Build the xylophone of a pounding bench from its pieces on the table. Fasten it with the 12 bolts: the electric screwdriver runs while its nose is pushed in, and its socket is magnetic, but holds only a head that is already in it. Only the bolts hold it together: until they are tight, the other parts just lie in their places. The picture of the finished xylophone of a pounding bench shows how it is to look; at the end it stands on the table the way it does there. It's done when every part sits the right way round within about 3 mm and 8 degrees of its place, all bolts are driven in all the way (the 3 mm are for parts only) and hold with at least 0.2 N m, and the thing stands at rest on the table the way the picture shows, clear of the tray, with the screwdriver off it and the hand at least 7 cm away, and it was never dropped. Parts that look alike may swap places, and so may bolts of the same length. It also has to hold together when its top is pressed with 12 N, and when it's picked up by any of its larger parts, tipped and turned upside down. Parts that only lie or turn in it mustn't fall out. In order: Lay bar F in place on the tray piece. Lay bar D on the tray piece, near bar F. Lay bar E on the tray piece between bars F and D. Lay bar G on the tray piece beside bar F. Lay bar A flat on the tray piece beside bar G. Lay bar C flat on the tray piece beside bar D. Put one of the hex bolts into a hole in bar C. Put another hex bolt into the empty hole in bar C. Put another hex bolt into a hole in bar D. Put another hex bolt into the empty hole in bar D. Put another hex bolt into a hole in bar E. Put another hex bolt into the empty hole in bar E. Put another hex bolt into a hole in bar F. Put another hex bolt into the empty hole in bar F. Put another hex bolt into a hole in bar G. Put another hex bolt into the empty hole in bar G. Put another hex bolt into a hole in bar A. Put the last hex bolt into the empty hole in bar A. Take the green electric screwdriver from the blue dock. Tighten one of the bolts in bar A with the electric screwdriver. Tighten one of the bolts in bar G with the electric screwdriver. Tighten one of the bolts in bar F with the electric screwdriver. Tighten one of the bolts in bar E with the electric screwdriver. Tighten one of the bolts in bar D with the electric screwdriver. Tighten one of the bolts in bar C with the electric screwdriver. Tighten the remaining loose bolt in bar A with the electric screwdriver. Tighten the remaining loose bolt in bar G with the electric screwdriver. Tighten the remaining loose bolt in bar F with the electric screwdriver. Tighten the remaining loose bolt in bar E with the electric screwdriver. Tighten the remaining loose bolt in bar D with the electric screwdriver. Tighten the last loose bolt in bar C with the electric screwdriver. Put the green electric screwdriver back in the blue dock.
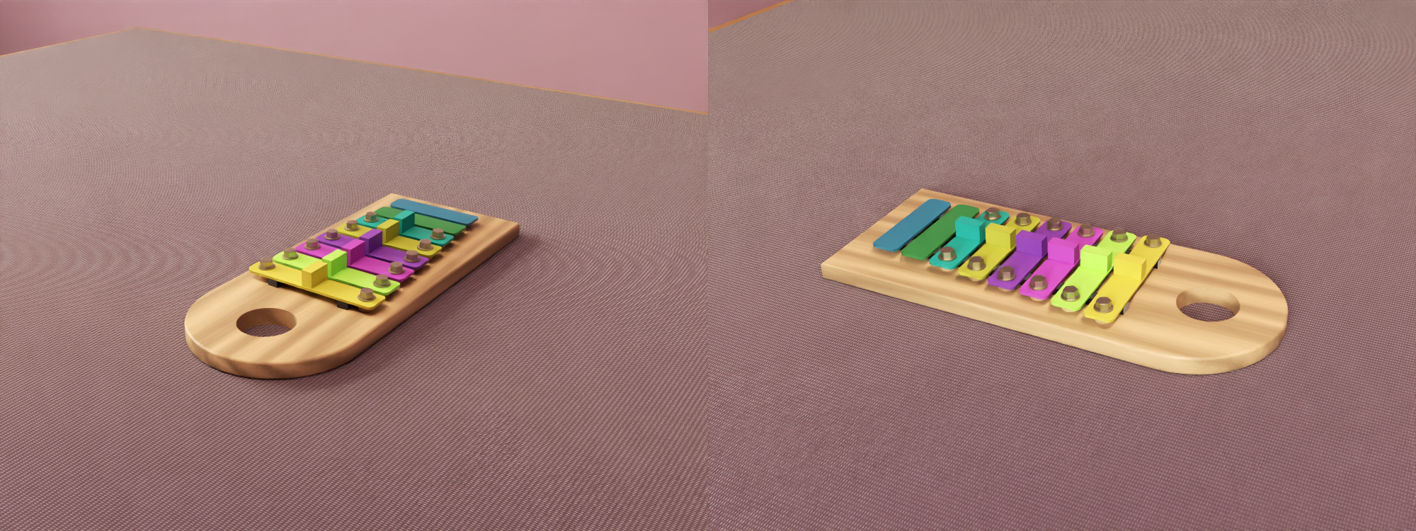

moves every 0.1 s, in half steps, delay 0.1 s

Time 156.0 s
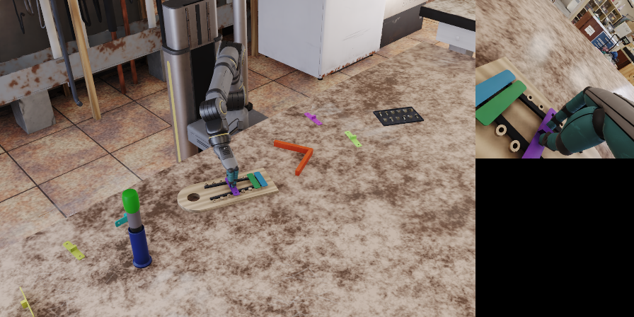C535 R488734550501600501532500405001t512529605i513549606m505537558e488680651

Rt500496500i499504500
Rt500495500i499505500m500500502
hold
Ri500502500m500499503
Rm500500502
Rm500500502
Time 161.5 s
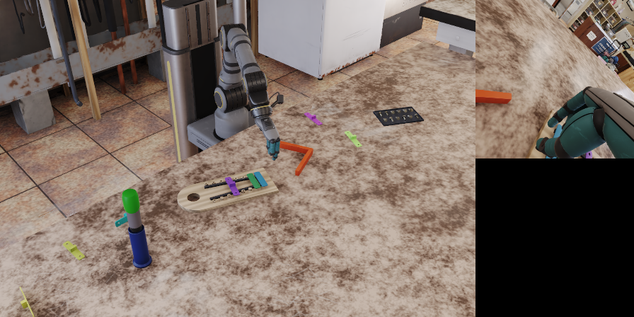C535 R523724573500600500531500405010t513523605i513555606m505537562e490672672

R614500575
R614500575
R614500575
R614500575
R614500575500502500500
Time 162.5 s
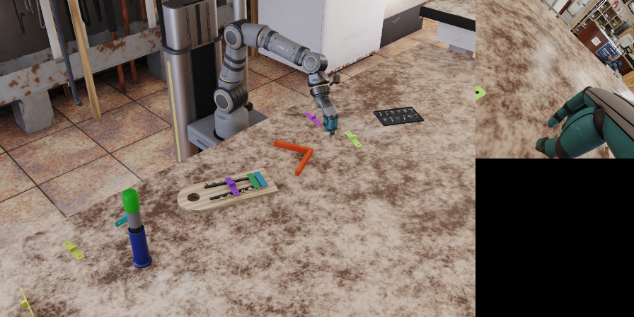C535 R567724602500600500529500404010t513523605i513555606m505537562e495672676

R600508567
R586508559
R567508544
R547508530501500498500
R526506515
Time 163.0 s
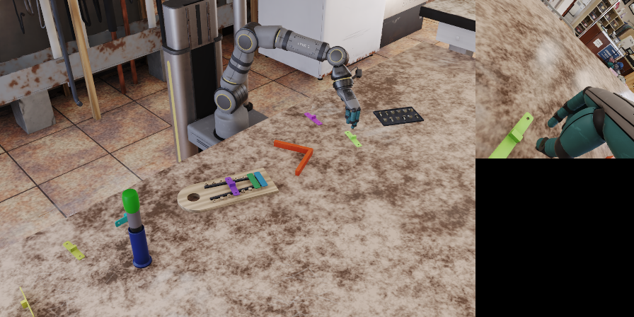C535 R585725614499600500528500404010t513523605i513555606m505537562e505675674

R512502507
hold
hold
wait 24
R501504498
R501512498
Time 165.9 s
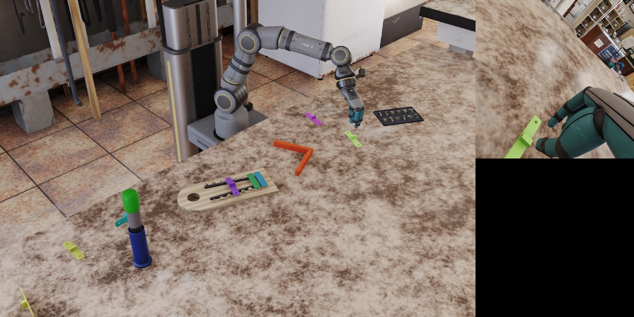C535 R588726615500600500528500404010t513523605i513555606m505537562e507676673

R501526498
R502540497
R502548497
R502550497
R501544498
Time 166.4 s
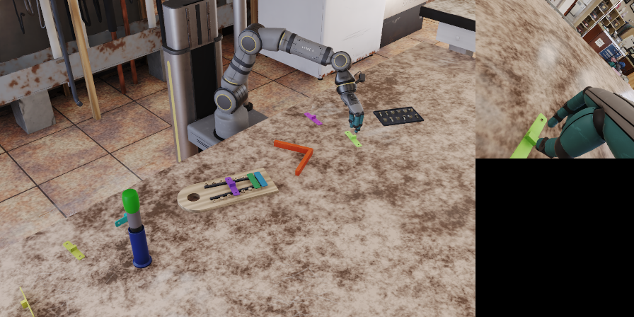C535 R588733615500600500528500404010t513523605i513555606m505537562e508676673

R501532498
R499520497
R498510499
R498504499
hold
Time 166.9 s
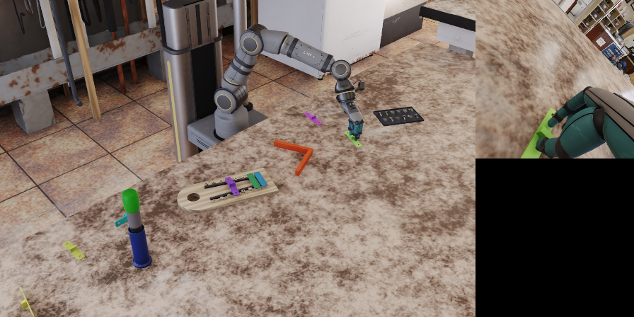C535 R588738615500600500528500404010t513523605i513555606m505537562e508676673

hold
Rt500506500i500494500
hold
Rt500506500i501493500
Rt500506500i501493500
Rt500506500i501494500
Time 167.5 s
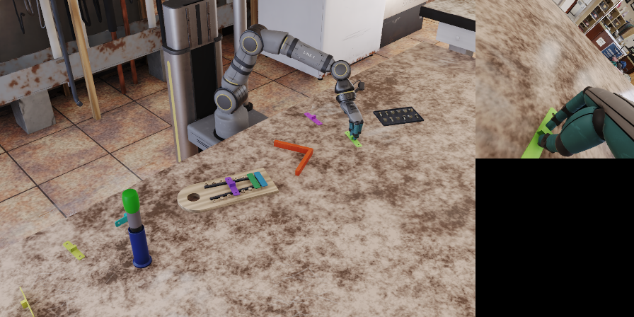C535 R588738615500600500528500404001t513529605i513549606m505537562e508676673

Rt500502499
Rt500505498i501494498m500500498
Rm500500497
Ri500496498
Rm500500498
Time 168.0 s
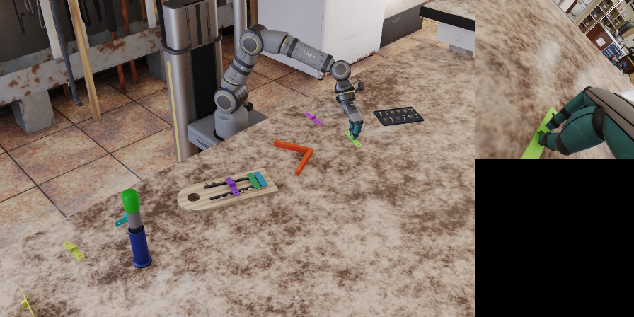C535 R588738615500600500528500404000t513530605i514546606m505537560e508676673

Rm500500498
hold
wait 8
Rt501504499
hold
R498496499
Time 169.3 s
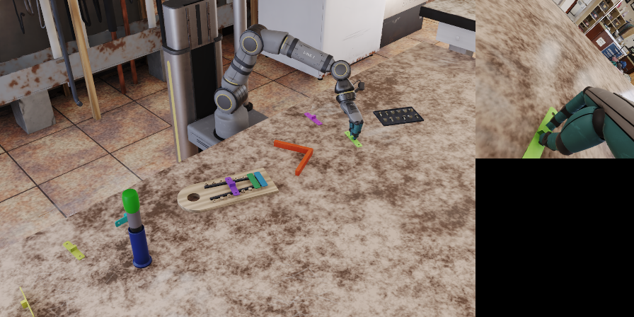C535 R588738615500600500528500404000t513530605i513547606m505537558e508676673

R498490499
R493476496
R486462492
R470450480
R453442470
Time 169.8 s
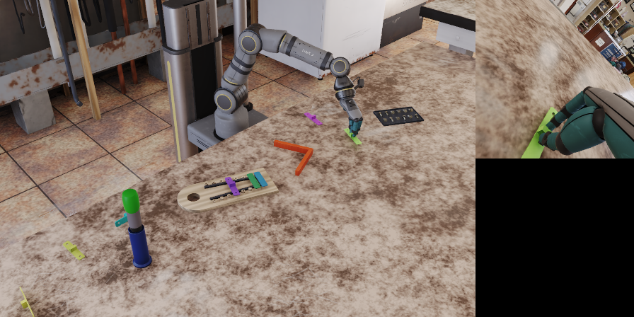C535 R586733614500600500528500404000t513530605i513547606m505537558e507676673

R432442454502498501500
R415450444
R401464436
R391480433
R386490430500498500500
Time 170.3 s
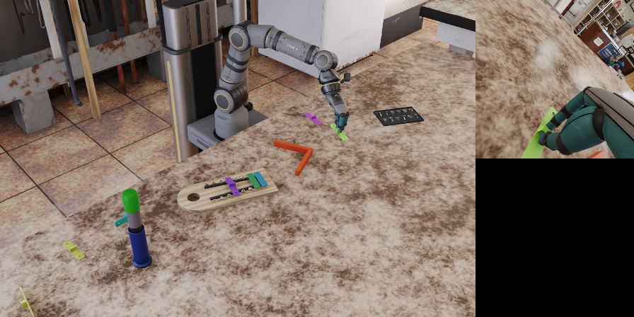C535 R572724604500600501529501404000t513530605i513547606m505537558e499673675

R383496427
R384500426
R385500427
R385502427
R384500426500498500500
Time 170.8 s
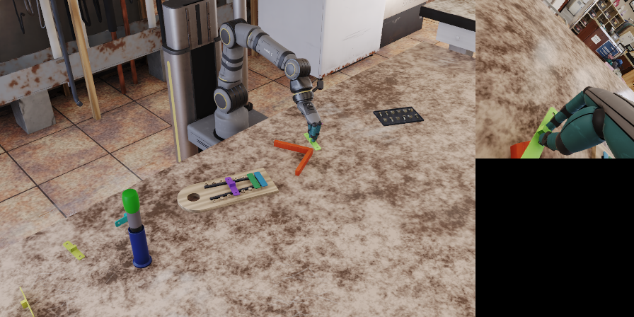C535 R549724590500600501530501405000t513530605i513547606m505537558e492672677

R384500426
R384500426
R384498426
R384496426500498500500
R382496425
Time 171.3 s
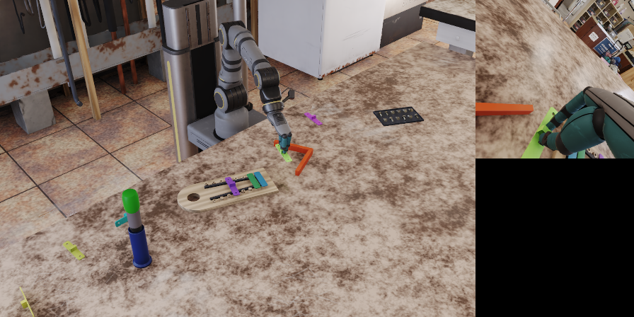C535 R523724574500600501531501405000t513530605i513547606m505537558e490672672

R382498425
R384500426499498502500
R384500426499498502500
R384502428
R384506428500498500500
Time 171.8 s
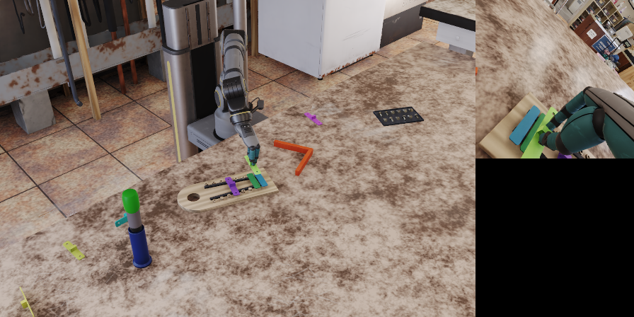C535 R499724558500600501533501406000t513530605i513547606m505537558e490676660

R393512434
R403518440
R424520452
R444520464
R465514477
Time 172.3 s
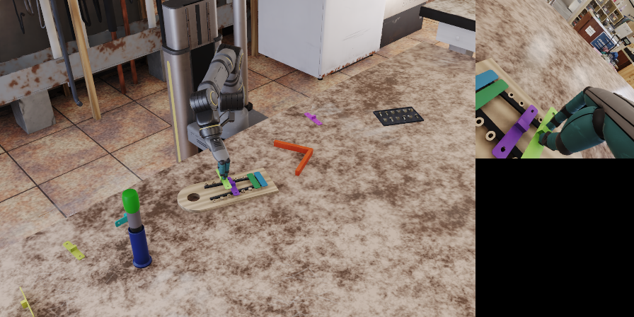C535 R481726548500600502534501406000t513530605i513547606m505537558e486682648

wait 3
R500500500
hold
hold
R500500500500498500500
hold
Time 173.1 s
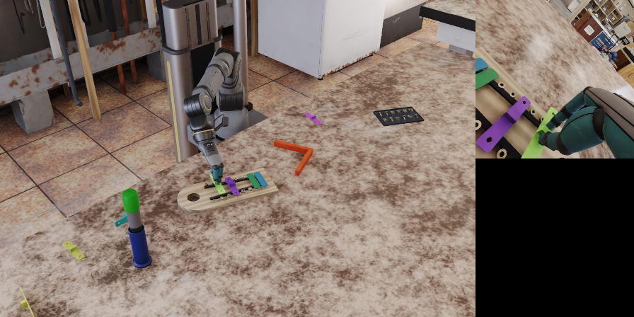C535 R478728546500600501534501406000t513530605i513547606m505537558e485684645

hold
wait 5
R500502500
R500510500
R501518503
R501528503498500499500
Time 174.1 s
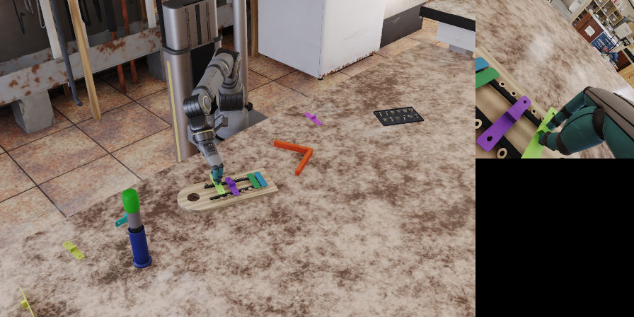C535 R478729546500600501534501406000t513530605i513547606m505537558e484684645

R501528503
R499524502
R500516500
hold
R500504500
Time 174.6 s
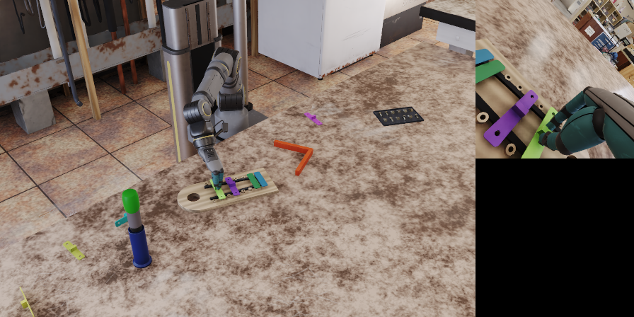C535 R478733546501600500534500406000t513530605i513547606m505537558e484684645

R500502500
Rt500505499
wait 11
Rt500503499i501497499
Rt500501500i500499500
Rt500499500i500501500
Rt500498500i500501500
Rt500498500i500502500
Rt500497500i499503500
Rt500494500i499507500m500500501
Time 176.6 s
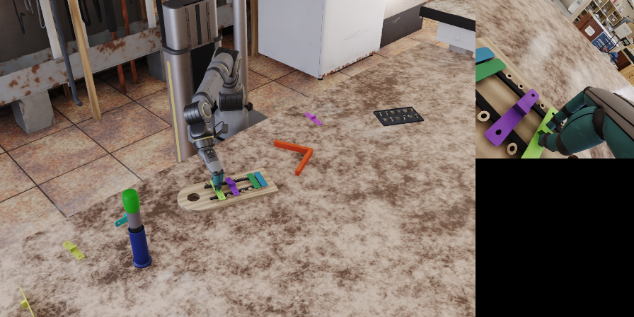C535 R478734546501600500534500406002t513528605i513548606m505537558e484684645

Rt500496499i499506499m500500502
Rm500499503
Ri500501500m500500502
Rm500500502
Rt500501500
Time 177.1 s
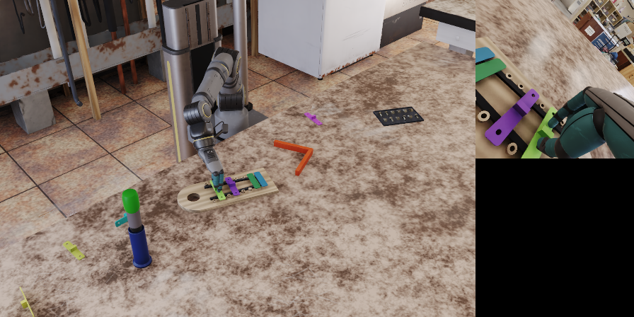C535 R478734546501600500534500406008t513525604i513554606m505536562e484684645

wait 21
R500494500
R503486499
R510476503
R522470511t500499500i500501499
R542466520499500502500
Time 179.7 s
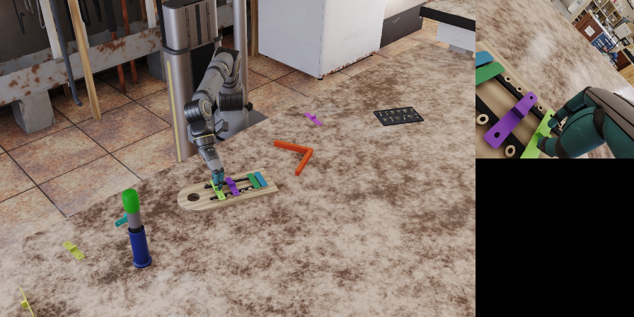C535 R479732546500600500534500406008t513525604i513554606m505536562e484684646

R563468531498498503500i500501500
R588476543499498506500
R608482553498496508500
R621486558498496508500
R625486561498496508500
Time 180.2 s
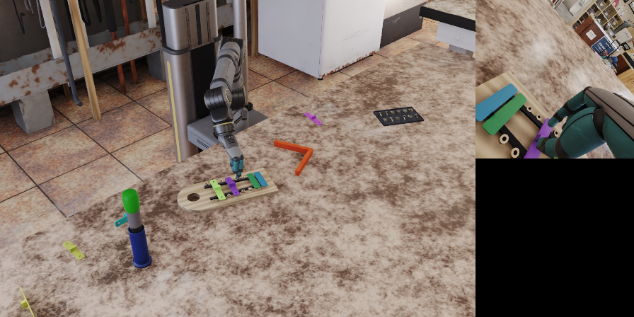C535 R494727554497600499535500406009t513524604i513555605m505536562e489678654

R624488562498496508500
R623488564498496508500
R617490573498496508500
R611492580498496508500
R602494591498496508500
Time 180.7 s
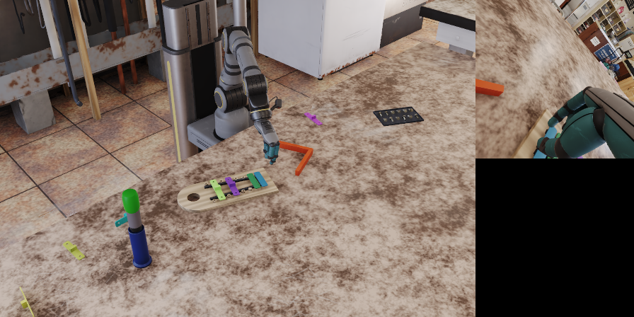C535 R521724569491600496538500407009t513524604i513555605m505536562e492673669

R595496599498496508500
R589498604497496510500
R585500607497494510500
R583500610497494510500
R580500611498496508500
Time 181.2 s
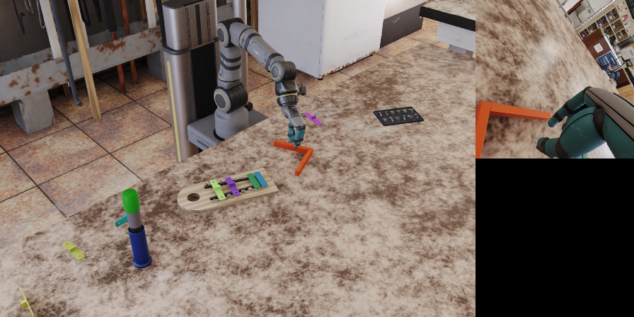C535 R539724590484599493541500409009t513524604i513555605m505536562e488671680

R580498611498496508500
R578498612497496510500
R574500614497496510500
R564504620497496510500
R551506626495496509500
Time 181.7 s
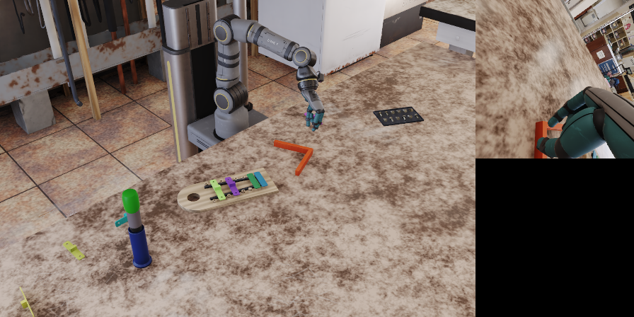C535 R554724613478597490544501410009t513524604i513555605m505536562e486671684

R537508629495494509500
R528508633497494510500
R522510630497494510500
R519508621497496510500
R516508605497496510500
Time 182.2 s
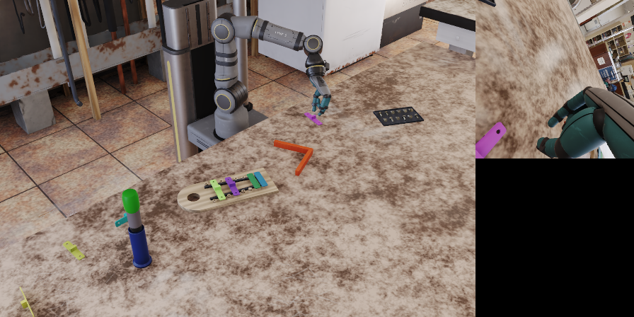C535 R560725637473595486547500412009t513524604i513555605m505536562e483671688

R512506582
R507506558500498504500
hold
R501502514
hold
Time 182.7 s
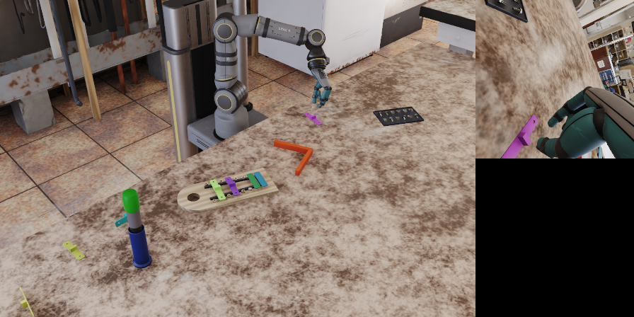C535 R562727651470594484548500412009t513524604i513555605m505536562e484671688

hold
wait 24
R498504496
R496514495
R492528490
R488542486
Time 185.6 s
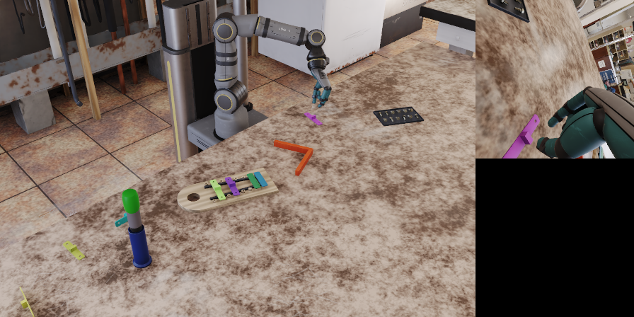C535 R562727651470594484548501412009t513524604i513555605m505536562e483671688

R486548485
R487548487
R492538490
R494528494
R498516496
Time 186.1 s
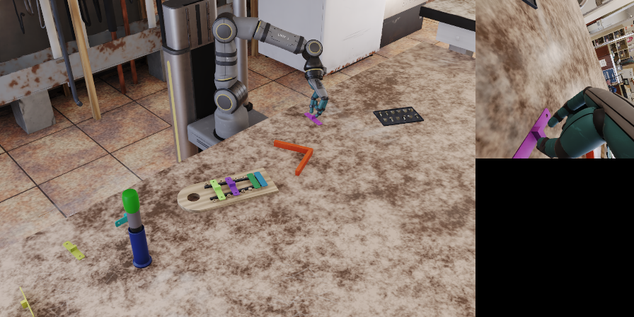C535 R560736649470594484548501412009t513524604i513555605m505536562e483671689

hold
hold
hold
Rt500503500i500497500
Rt500504500i500495500
Rt500504500i500495500
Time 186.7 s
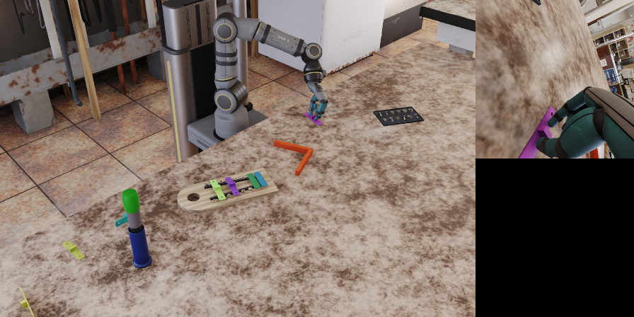C535 R559738649470594484548501412007t513525604i513554605m505536562e484671688

Rt500504500i500495500
Rt500504500i501495500
Rt500504500i501494500
Rt500504500i501494500
Rt500502499i500497498
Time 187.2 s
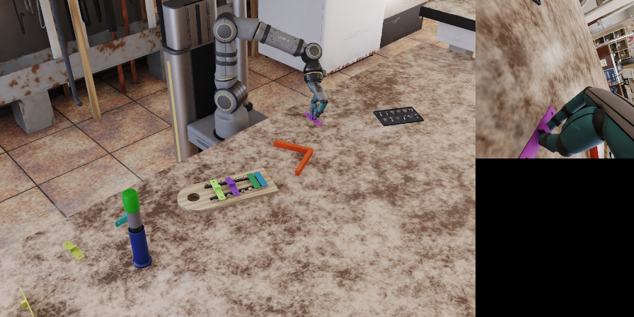C535 R559738649470594484548501412000t513530605i514548606m505536562e484671688

Rt500503499i500496498m500500498
hold
Rm500500497
hold
Rm500500498
hold
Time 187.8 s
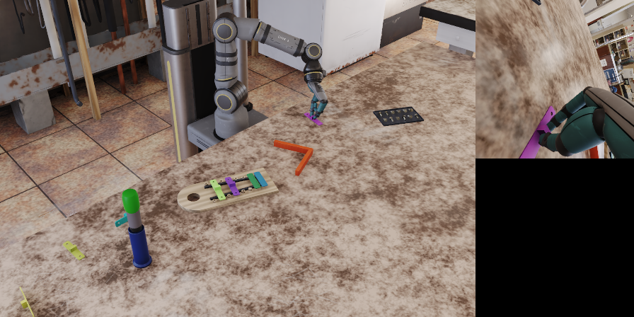C535 R559738649470594484548501412000t513530605i513547605m505537558e484671688

Rt501504499
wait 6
R498498499
R499492497
R500484493
R497474482
R495466462500502500500
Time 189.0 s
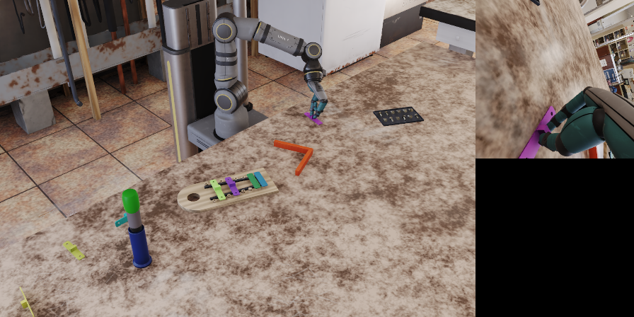C535 R559737648470594484548501412000t513530605i513547606m505537558e483671689

R491462437
R490458412500504500500
R487458392500504500500
R482460378500506500500
R476466372
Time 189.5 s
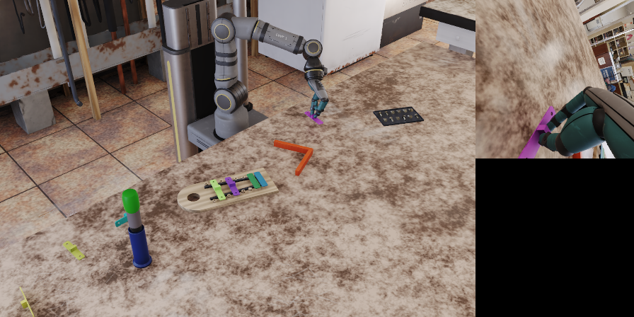C535 R558729634470594485546501411000t513530605i513547606m505537558e484671687

R468472371499504502500
R457478374499504502500
R444484376500506500500
R433490378
R426494381498504499500
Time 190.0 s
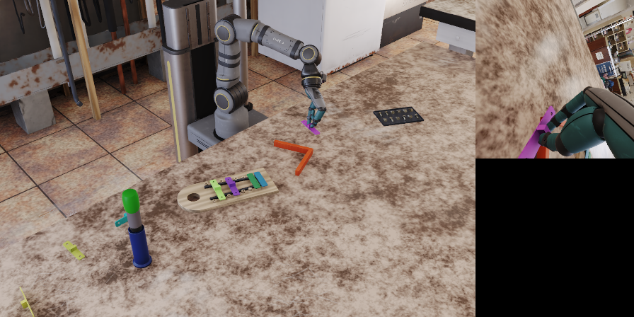C535 R550724608468594487543502410000t513530605i513547606m505537558e488671682

R423498384498504499500
R421498387498506499500
R421500387
R420502389499504502500
R415504393499504502500
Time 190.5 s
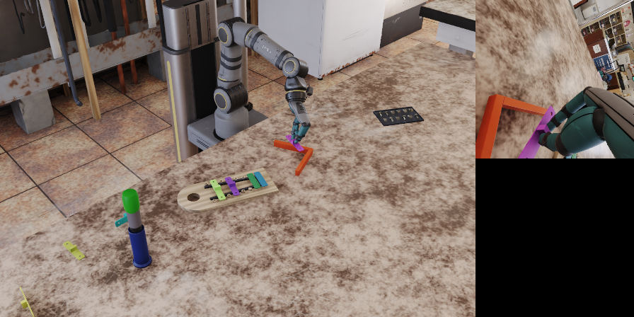C535 R536724587469594488540502409000t513530605i513547606m505537558e490671678

R408504401499504502500
R398506409500504500500
R391508416498504499500t500504499
R386508422498504499500
R384510428498504499500
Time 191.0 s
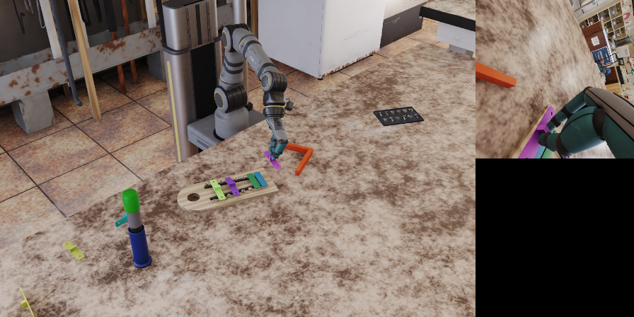C535 R514725566468594489538502407000t513530605i513547606m505537558e493674668

R383510430500504500500
R387510432500504500500
R395510437499504502500
R408510447
R430508461
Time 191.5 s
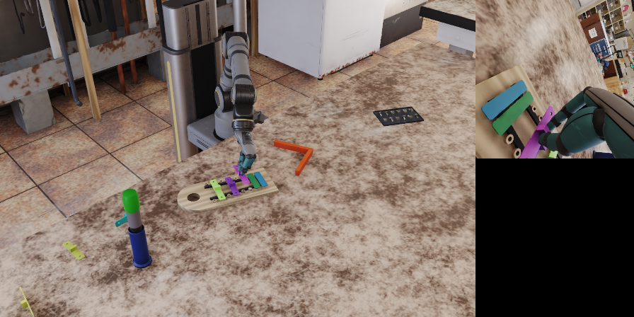C535 R492727552468594490535502406000t513530605i513547606m505537558e491677657

R453504474500502500500
hold
R490500494
hold
hold
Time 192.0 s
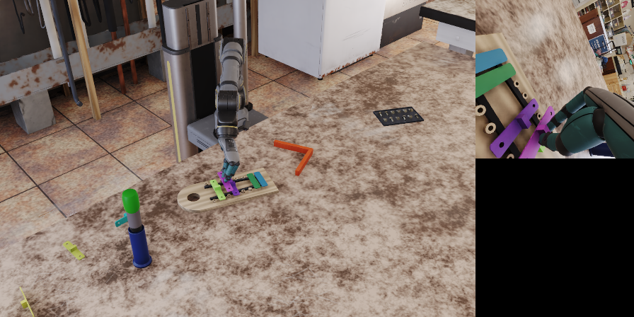C535 R484728548468594490534502406000t513530605i513547606m505537558e490679654

hold
hold
hold
hold
Ri500497499
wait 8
R500502500
R500510500498500499500
R499518502
R499526502497502498500
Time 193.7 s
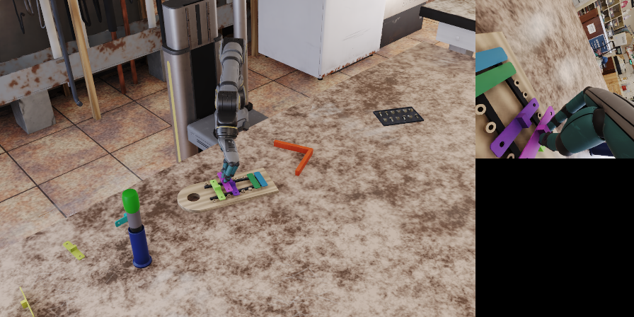C535 R484729548468594490534501406000t513530605i513547606m505537558e490678654

R499526502
R500522500
R498516499
R500510500501500498500
hold
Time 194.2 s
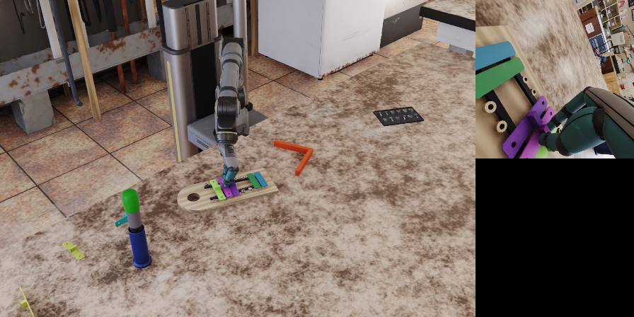C535 R484734548468594489533500406000t513530605i513547606m505537558e490678655

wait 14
Rt500502499i500498499
Rt500501500i500499500
Rt500499500i500501500
Rt500499500i500501500
Rt500498500i500502500
Rt500497500i499503500
Rt500495500i499506500m500500501
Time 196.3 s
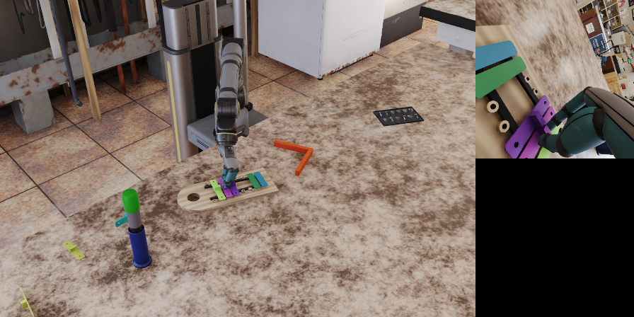C535 R484734548469594489533500406003t513528605i513549606m505537558e490678654

Rt500497500m500500502
Ri500503500
Rm500500502
Rm500500502
hold
hold
Rm500500501
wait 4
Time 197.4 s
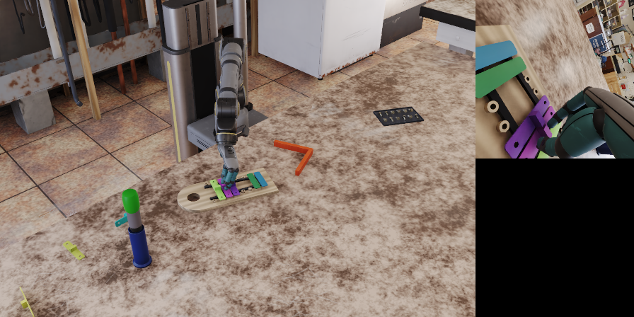C535 R484734548469594489533500406008t513525605i513554606m505536562e490678654

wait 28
R499496497
R500490500
R497482501500498500500
R494474506501494498500
R483470513504488493500t500499500i500501500
R472470520505482487500
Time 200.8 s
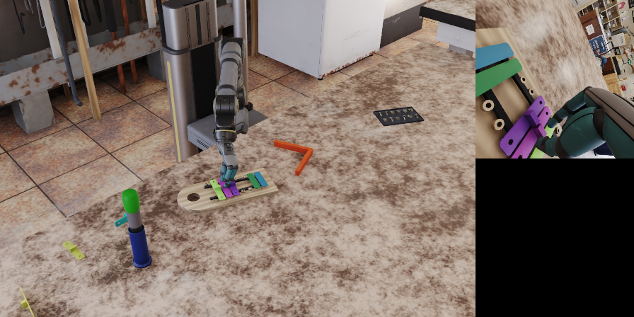C535 R483730549470595489536500407008t513524605i513554606m505536562e488678655

R458476528509474482500
R446482535512468477500
R439486540514462476500
R436488541515460474500
R440490539515460474500
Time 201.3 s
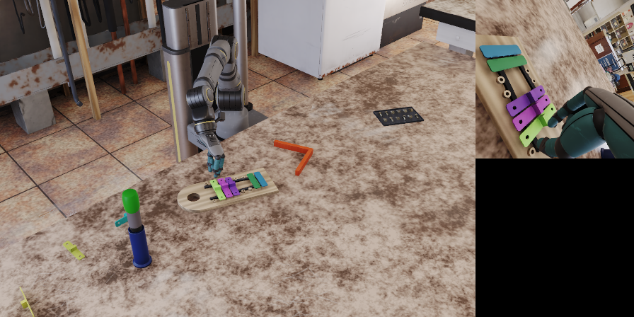C535 R474727555485598492553501415009t512524605i513555606m505537562e482677656

R446494535516464477500
R458496528513472482500
R469498521510480487500
R481498512507488492500
hold
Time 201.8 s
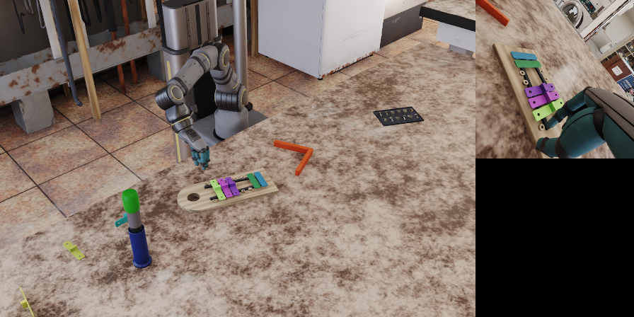C535 R465726561499600498570499428009t512524605i513555606m505537562e474681652

hold
hold
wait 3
B500499500
B500494500
R500500500 B500485500
